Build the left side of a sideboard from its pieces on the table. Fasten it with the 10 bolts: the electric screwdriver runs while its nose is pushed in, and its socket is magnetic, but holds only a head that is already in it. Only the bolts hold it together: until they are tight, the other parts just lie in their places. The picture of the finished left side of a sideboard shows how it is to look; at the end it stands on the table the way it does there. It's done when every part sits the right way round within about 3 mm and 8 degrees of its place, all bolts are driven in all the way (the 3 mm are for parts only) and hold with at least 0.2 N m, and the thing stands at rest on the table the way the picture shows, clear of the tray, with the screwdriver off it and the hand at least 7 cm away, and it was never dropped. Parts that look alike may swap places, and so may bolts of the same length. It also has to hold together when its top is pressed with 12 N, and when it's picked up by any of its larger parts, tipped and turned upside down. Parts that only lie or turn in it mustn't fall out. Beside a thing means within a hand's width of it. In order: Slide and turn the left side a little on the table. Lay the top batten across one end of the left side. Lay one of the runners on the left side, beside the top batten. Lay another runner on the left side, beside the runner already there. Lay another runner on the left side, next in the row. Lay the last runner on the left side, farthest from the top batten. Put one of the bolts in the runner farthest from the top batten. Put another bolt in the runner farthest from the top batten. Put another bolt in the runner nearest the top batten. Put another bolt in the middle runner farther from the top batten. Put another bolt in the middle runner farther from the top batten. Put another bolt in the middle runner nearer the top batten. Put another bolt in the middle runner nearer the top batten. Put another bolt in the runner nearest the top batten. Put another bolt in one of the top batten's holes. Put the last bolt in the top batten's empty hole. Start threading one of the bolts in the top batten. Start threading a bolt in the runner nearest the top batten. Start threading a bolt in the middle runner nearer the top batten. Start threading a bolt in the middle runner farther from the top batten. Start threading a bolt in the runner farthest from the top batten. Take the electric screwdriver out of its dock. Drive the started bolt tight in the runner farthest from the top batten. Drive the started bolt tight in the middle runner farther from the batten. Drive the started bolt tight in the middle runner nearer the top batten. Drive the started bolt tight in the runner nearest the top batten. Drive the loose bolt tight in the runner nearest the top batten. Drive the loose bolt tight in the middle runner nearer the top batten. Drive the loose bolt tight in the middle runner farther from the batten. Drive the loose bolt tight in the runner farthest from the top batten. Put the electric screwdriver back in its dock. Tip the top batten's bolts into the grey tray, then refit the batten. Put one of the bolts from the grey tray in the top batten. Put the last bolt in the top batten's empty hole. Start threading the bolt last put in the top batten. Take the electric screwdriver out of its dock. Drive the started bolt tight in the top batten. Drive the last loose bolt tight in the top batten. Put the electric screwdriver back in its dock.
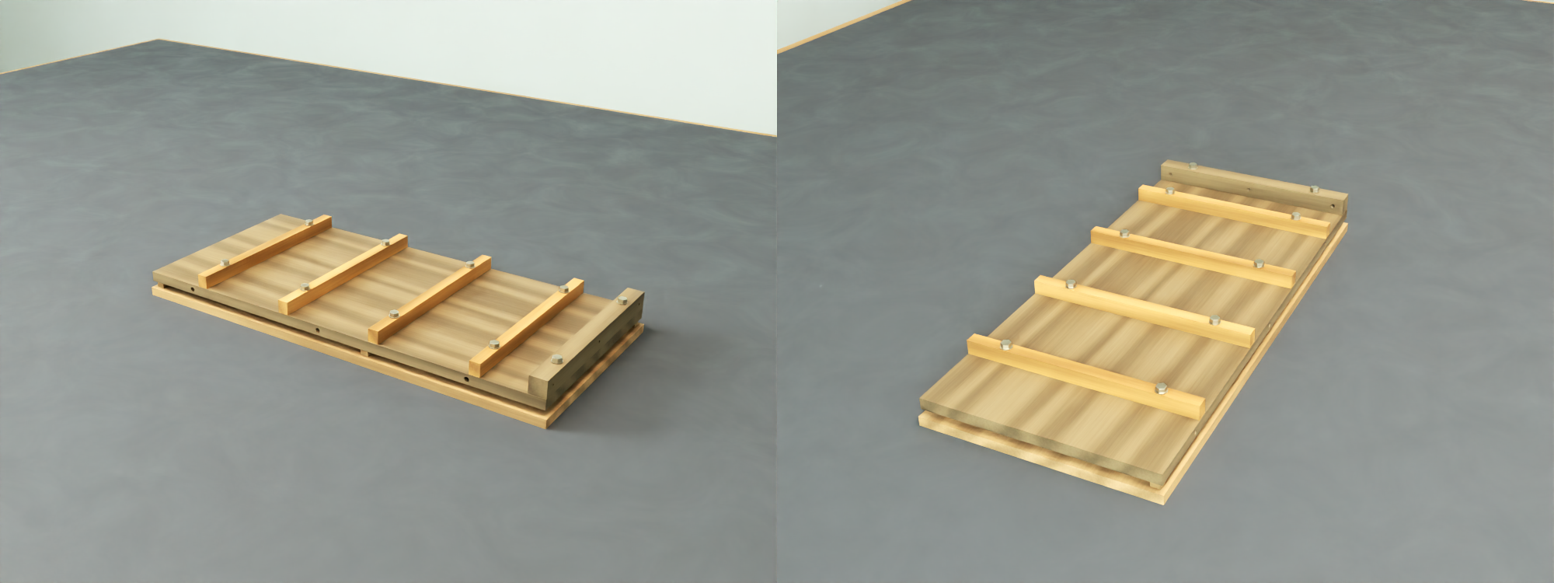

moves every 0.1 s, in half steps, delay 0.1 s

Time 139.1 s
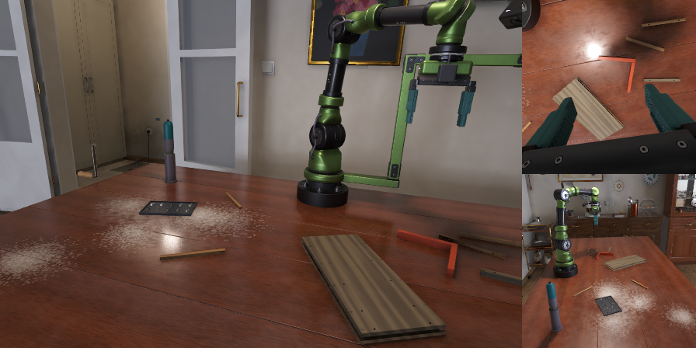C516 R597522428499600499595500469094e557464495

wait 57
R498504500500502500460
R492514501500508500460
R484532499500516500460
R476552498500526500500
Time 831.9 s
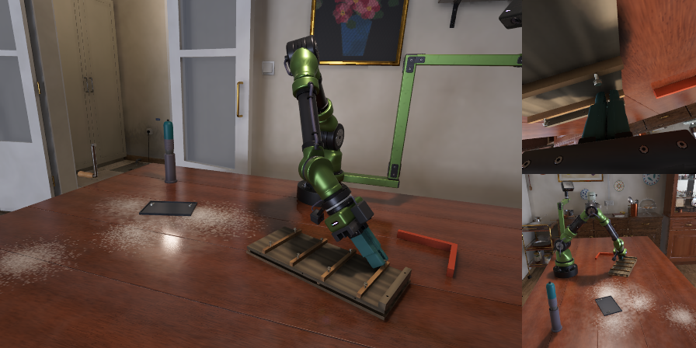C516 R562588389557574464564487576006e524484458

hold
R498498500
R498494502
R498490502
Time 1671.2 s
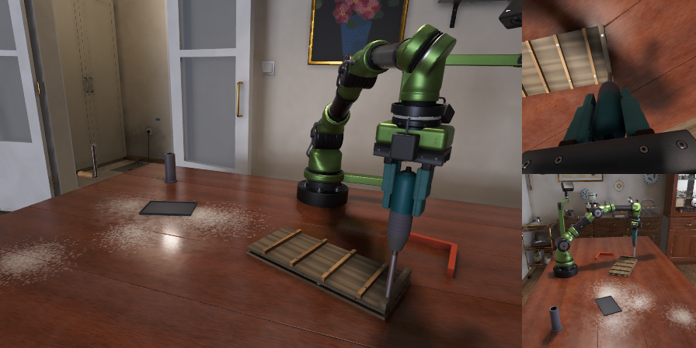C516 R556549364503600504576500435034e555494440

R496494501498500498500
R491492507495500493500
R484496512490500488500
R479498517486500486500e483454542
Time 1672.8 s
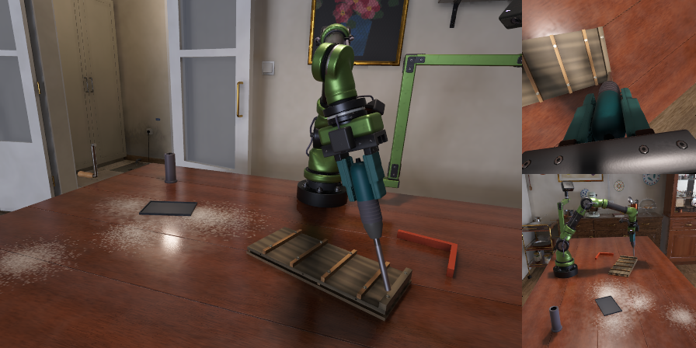C516 R545547375529594481571466439034e544477460

R508472526510500512500
R517470535516500517500
R522472540519498521500
R526476541519498521500
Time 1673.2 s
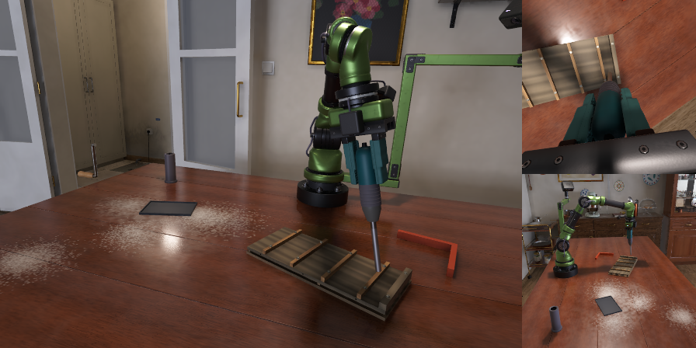C516 R548541382517598492575481436034e548474463

R524478540519500521500
R519482533516500517500
R515488523510500512500
R510494512507500507500
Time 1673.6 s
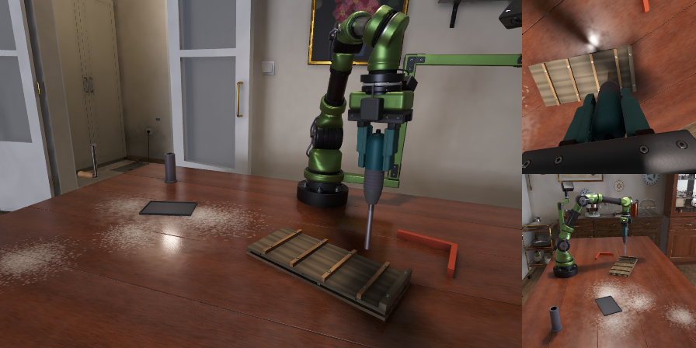C516 R552538388505600502576497435034e552473464

R503496505
hold
hold
hold
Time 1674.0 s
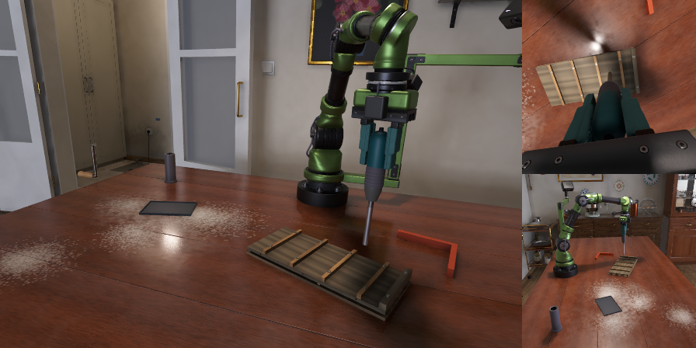C516 R553537389503600504576500435034e553473464

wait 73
R497492504
R494488509
R482482521500504500500
R468478535500508502500
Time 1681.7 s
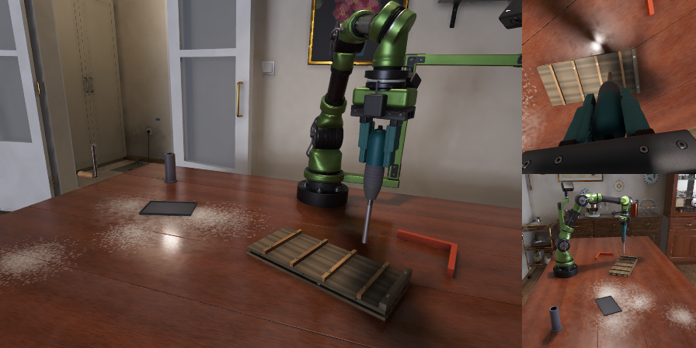C516 R552536391503600504576500435034e553472467

R451478551500512502500
R439480563502514502500
R434480572502516502500
R431482576502518502500
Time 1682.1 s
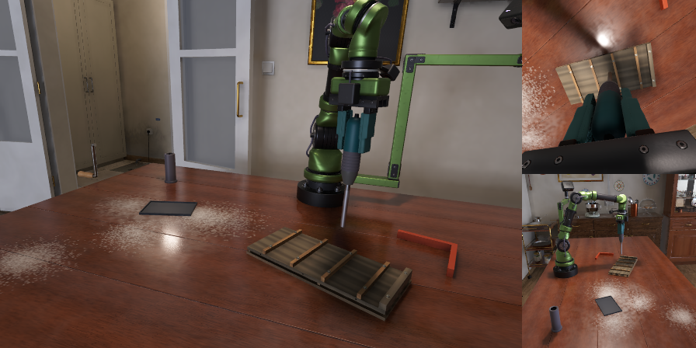C516 R541531403502600504569501428034e551467479

R431484578500518502500
R431484578501516504500
R431482578501516504500
R430482580502518502500
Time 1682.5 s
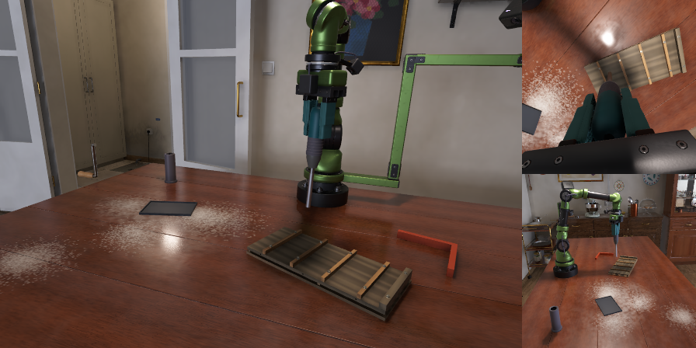C516 R525528420500600504559503419034e550464493

R428482582500518502500
R428480582500518502500
R428480580502518502500
R430484580501516504500
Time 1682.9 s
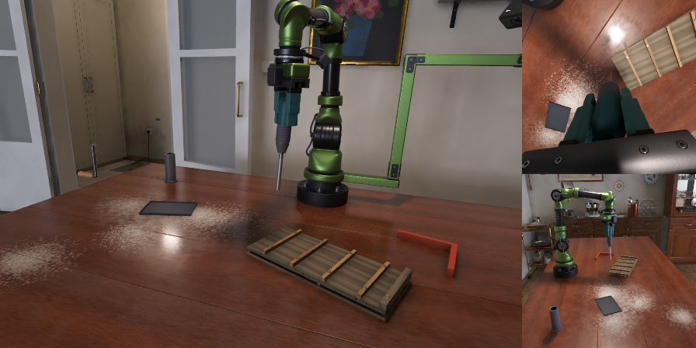C516 R510524438500600503547503412034e551464503

R428484580499516504500
R426482579500518502500
R426484579500518502500
R426486581499518504500
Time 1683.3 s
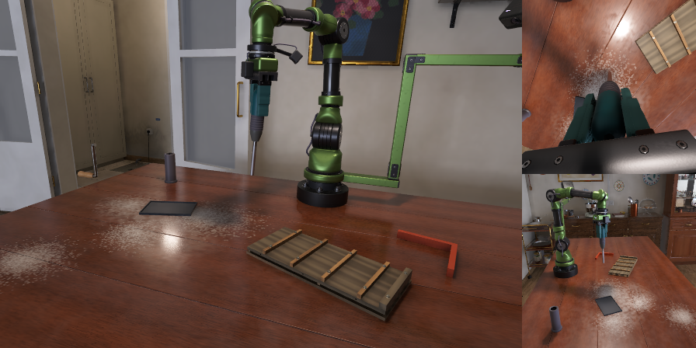C516 R494521456498600503535504406034e552464507

R428490580499518504500
R431496578502516502500
R429498578502516502500
R428500580499518504500
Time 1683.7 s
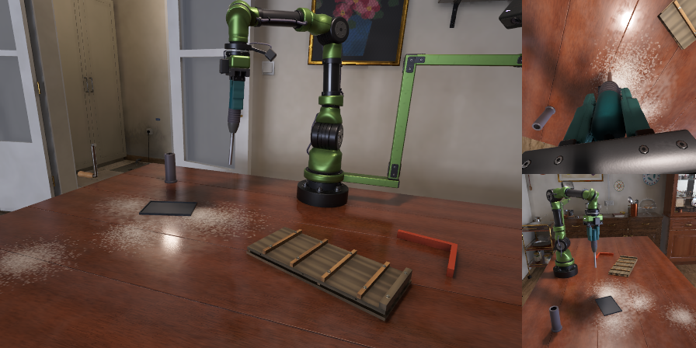C516 R478520474497600504522504403034e549464504

R430500580499518504500
R430498580499518504500
R428498580499518504500
R428500580499516504500
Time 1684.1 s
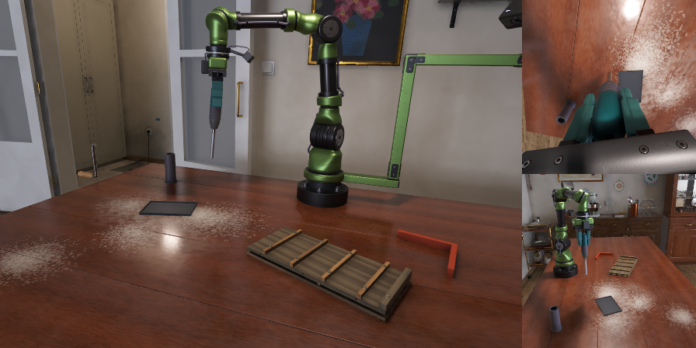C516 R462520492496600503508503400034e541465496

R428500582499516504500
R428500582500518502500
R428500582500518502500
R428500582499516504500
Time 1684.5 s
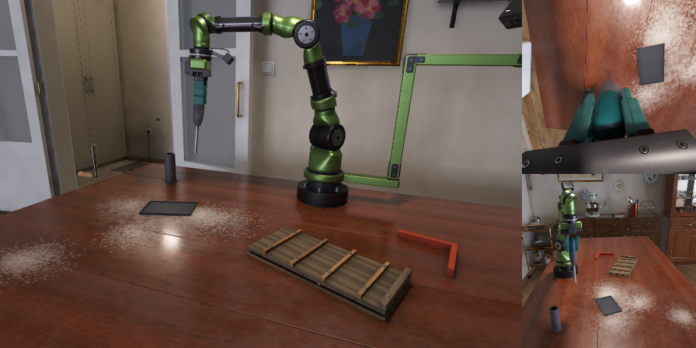C516 R449520507495600503497502400034e527469490

R426500579499518504500
R427500575499518504500e404558529
R434500568499516504500e411562534
R446500560500514502500e424564542
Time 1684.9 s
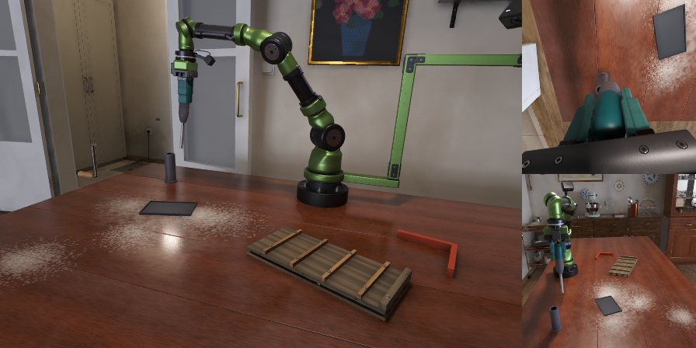C516 R431521527494600503482501402034e502483496

R464502547498512502500e436562530
R476502524e450558510
R485504504500500502500
R494510499
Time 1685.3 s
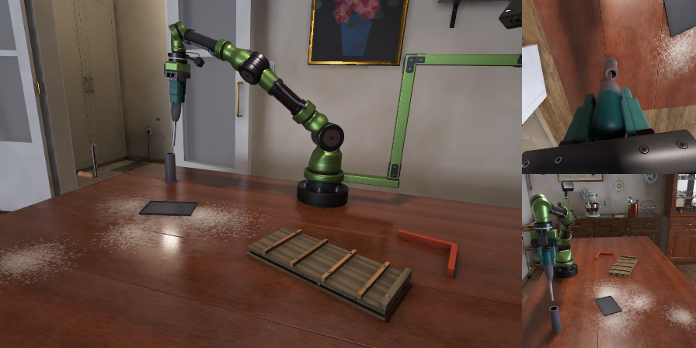C516 R424521535493600502476500403034e491494500

R498520500
R496530499e494510477
R496534501
R494532501
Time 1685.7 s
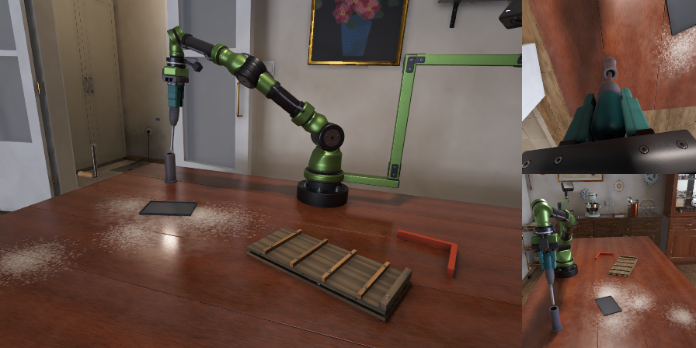C516 R423527535493600502476500403034e490496496

R496526501
R498520500
R498512500
R500506500
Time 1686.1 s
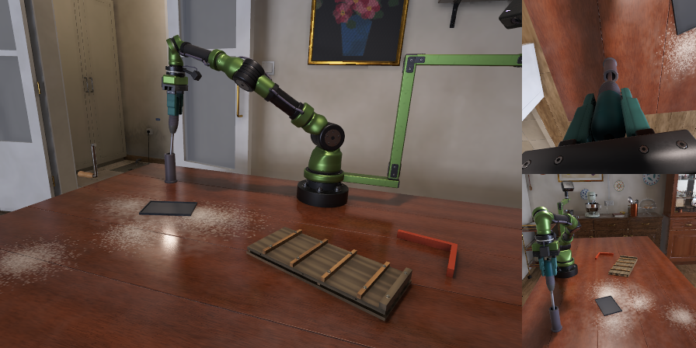C516 R422533535493600502476500403034e489497494

R500502500
hold
hold
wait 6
R500500500502500500507
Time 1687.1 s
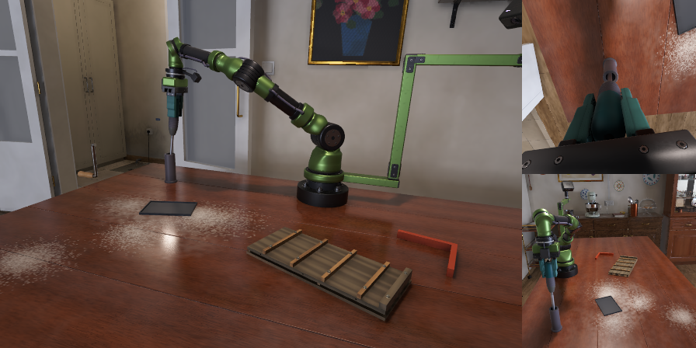C516 R422534535493600502476500403034e489497494

R500504500
R498512500500500500500
R494520501
R490526500
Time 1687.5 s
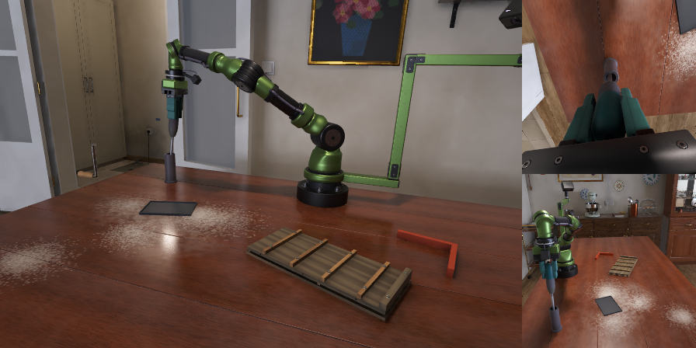C516 R421537536493600502476501403034e488498493

R489528502
R487526504
R485526504
R486526502
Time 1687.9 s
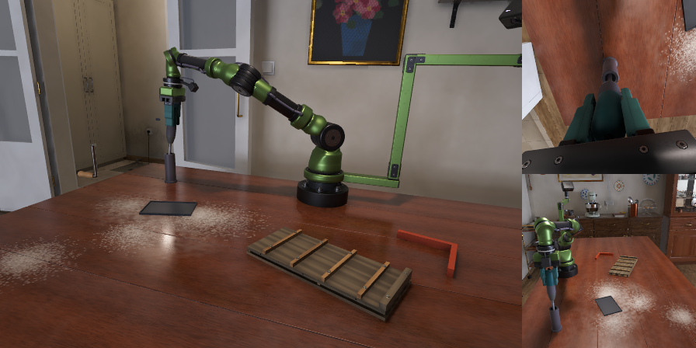C516 R418543536494600502476501403034e486502494

R486522502
R491520503
R496518499
R500514498
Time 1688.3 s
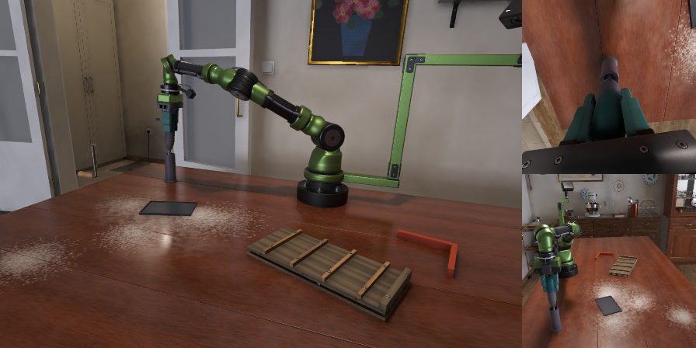C516 R417548536494600502476501403034e485504494

R500508500
R500504500
hold
R500498500
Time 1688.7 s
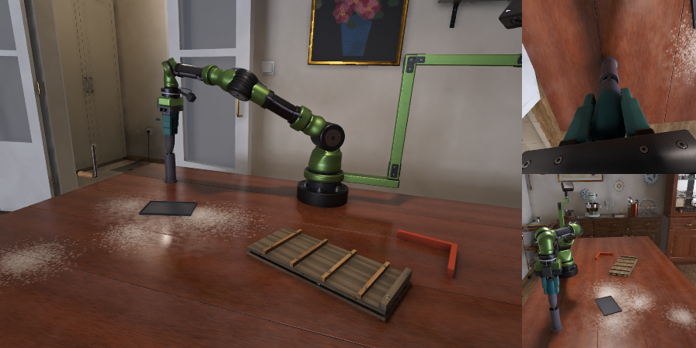C516 R417550536493600502476501403034e485504492

hold
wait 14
R498500500
R498502500
R498504502
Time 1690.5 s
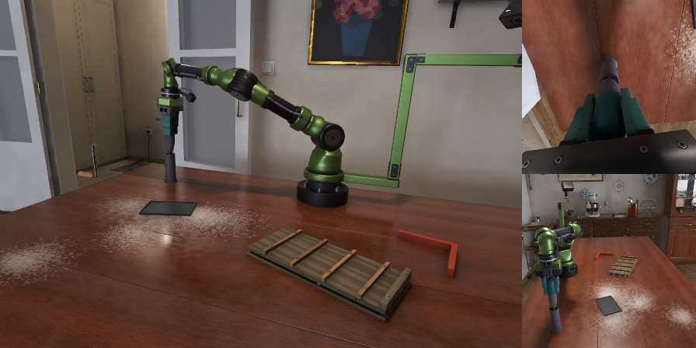C516 R417550536493600502476501403034e485504492

R498506500
R500508500
R500508500
R498506500
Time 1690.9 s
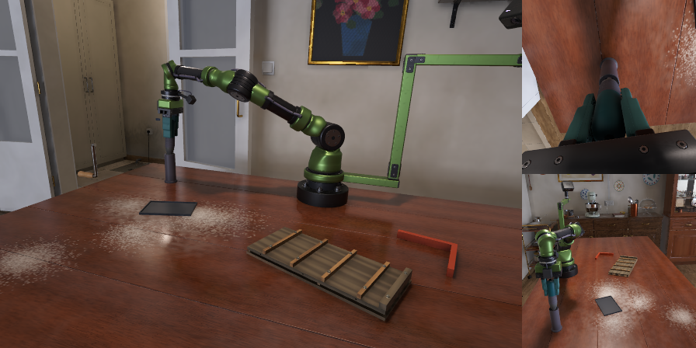C516 R417552536493600502476501403034e485505492

R498506500
R500504502
R500506500
hold
R500498500
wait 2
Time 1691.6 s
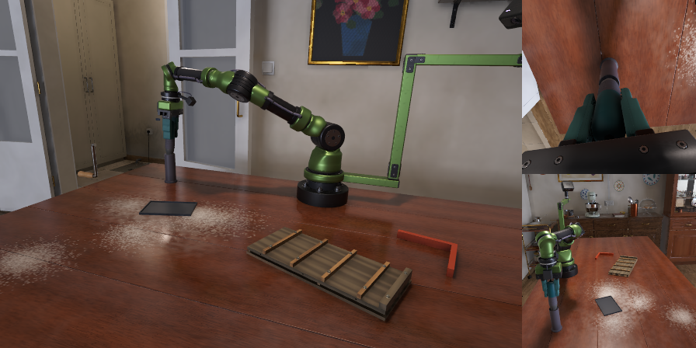C516 R417553536493600502476501403034e485505492

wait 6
R500500500500500500540
R500500500500500500540
R500500500500500500540
R500500500500500500540
R500500500500500500536
hold
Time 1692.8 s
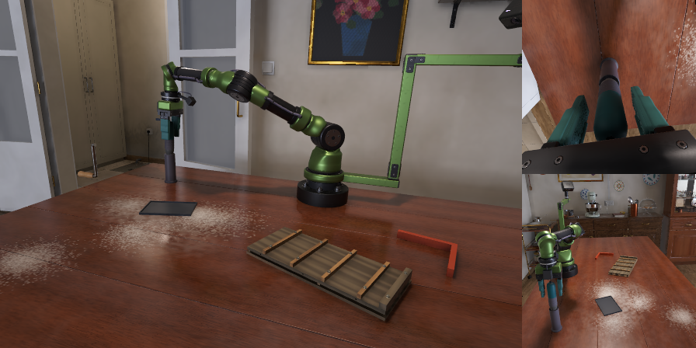C516 R417553536493600503476501403073e485505492

hold
hold
hold
R504494499
R511486498
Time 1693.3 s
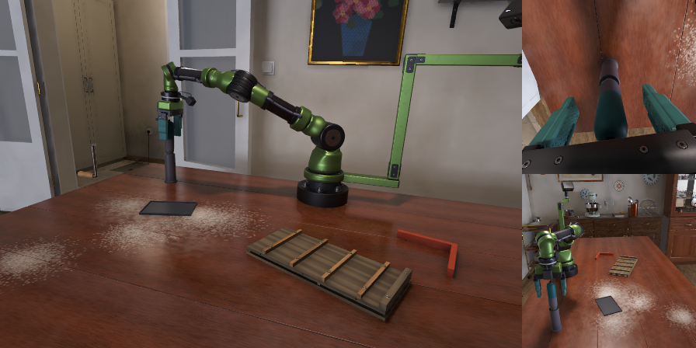C516 R417553536493600503476501403088e485505491

R517472497500500502500
R523462496501500504500
R527456494503500507500
R528456492501500506500
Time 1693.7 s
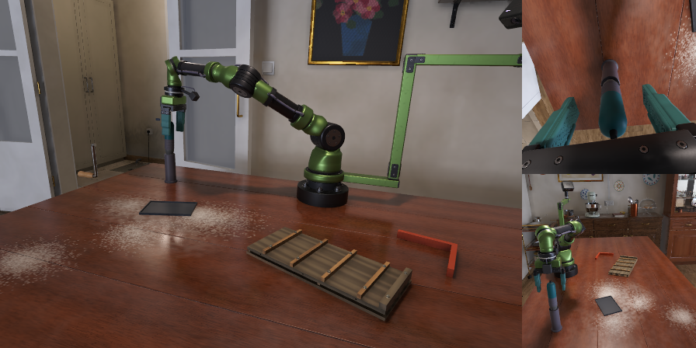C516 R420548536492600503476501403088e488501489

R519464495501500504500
R511478498502500502500
R504492499
R502498500
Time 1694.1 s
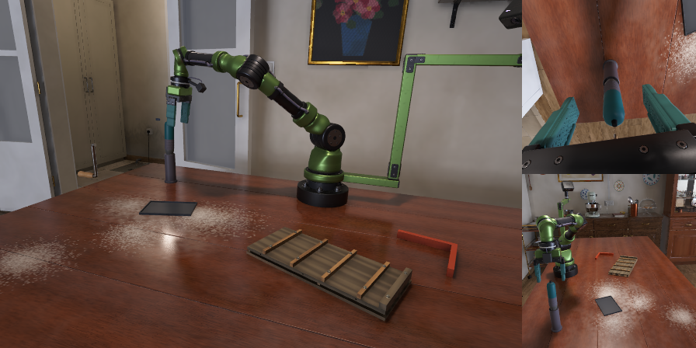C516 R425540534488599504476501403088e493495485

hold
hold
hold
hold
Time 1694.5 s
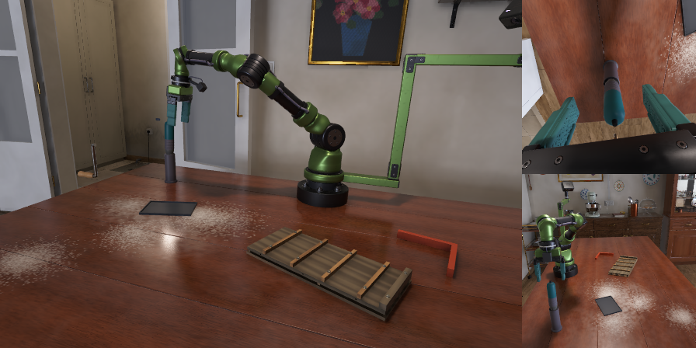C516 R425540535488599504476501403088e493494485

hold
hold
hold
hold
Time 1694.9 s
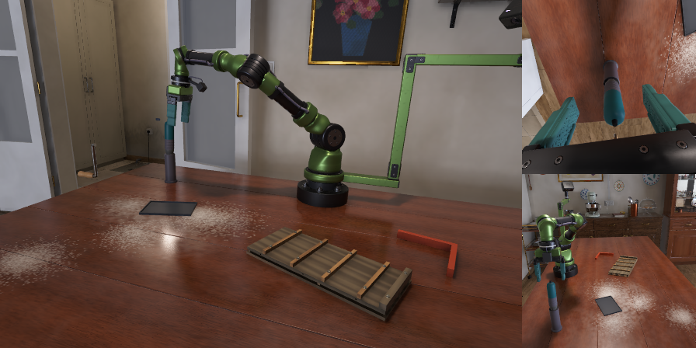C516 R425540535488599504476501403088e493494485

done
